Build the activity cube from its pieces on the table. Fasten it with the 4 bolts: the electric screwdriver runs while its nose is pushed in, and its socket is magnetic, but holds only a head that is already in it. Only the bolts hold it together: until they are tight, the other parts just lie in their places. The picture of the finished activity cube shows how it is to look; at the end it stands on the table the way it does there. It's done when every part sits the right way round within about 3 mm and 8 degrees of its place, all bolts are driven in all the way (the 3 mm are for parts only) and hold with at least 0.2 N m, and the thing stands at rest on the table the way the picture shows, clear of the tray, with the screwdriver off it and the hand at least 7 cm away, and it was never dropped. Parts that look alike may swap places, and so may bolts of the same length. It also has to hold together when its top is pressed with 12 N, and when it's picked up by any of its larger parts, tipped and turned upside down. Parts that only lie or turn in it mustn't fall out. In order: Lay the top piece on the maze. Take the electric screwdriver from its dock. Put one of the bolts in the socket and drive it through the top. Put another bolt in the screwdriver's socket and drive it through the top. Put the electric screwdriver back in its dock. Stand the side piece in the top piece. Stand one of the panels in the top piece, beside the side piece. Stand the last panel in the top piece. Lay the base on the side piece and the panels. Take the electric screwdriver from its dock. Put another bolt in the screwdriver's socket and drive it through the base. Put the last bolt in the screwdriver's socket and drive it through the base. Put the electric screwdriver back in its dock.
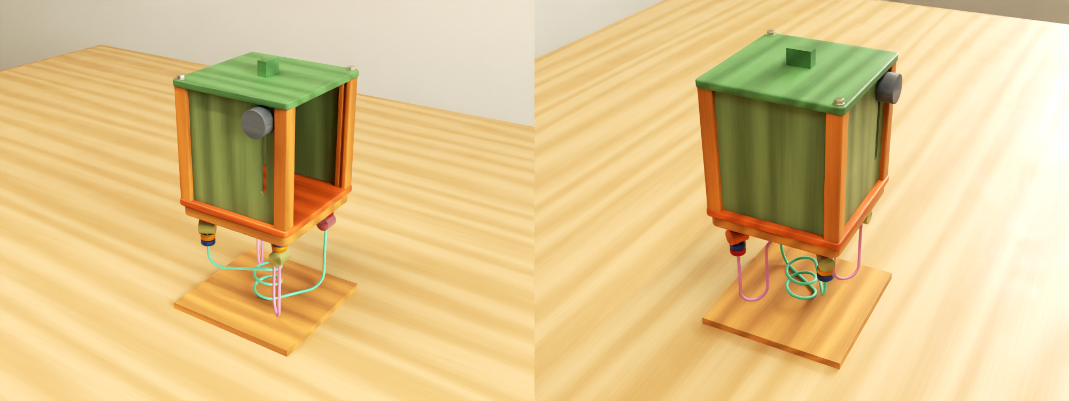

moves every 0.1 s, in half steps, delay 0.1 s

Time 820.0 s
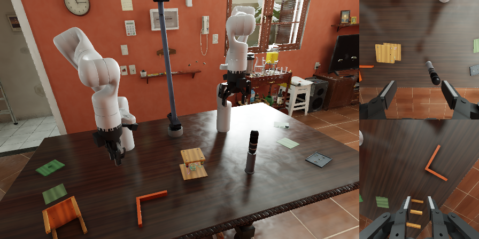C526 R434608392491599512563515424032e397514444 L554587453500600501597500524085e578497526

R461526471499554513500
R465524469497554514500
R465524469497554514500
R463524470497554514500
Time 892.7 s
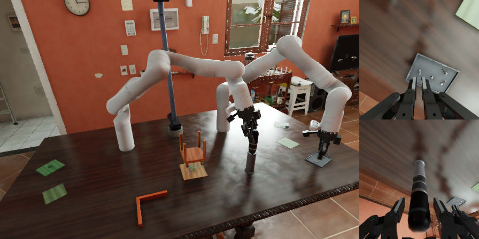C526 R575623438529593480557500582058e475539452 L665660449500600500558500582009e628531497

R502508499
hold
R500500500
R500498500500500500460
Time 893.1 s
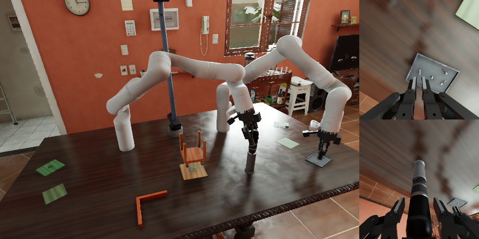C526 R576625438530593480557500582058e475540451 L665660449500600500558500582009e628531497

R500498500500500500460
R500500500500500500460
R500500500500500500464
hold
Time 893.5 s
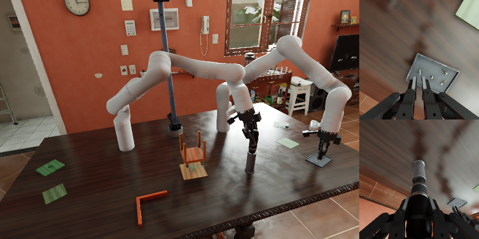C526 R576625438530593479557500582036e475540451 L665660449500600500558500582009e628531497

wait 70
L500508500
L501518502
L502526504
L503526501
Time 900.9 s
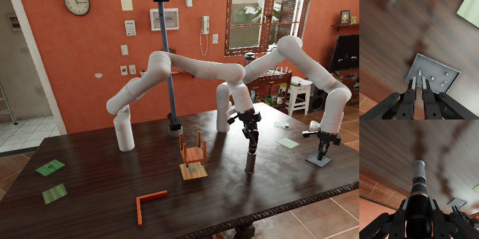C526 R576625438530593480557500582036e475540451 L665662449500600500558500582009e628532496

L500522500
L497518499
L499510498
hold
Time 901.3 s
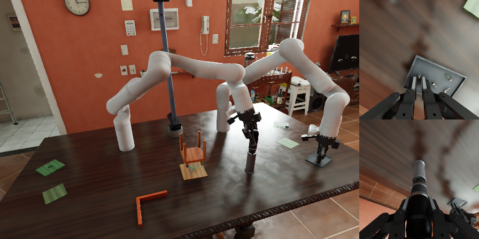C526 R576625438530593480557500582036e475540451 L665667449500600500558500582009e630535495

hold
L500504500500500500495
L500504500500500500495
L500504500500500500495
L498498501
